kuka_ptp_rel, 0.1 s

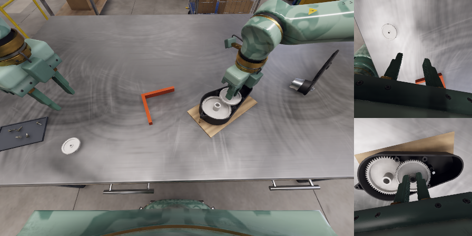R joints 125 40 -116 111 -108 86 4, 510 -185 833, 2 -2 -100, 61 -80 2, 15. L joints 102 69 -71 127 144 -129 -3, 431 297 913, -1 -1 -100, 96 -29 0, 44. Torso joints 179. Base. Head 0 60. Camera 208 0 1193, 50 0 -87, 0 -100 0

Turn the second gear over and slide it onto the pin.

R: PTP_REL {A1 -0.33, A2 0.29, A3 0.11, A4 -0.60, A5 0.62, A6 -0.17, A7 -0.92}
R: GRIP(0.3)
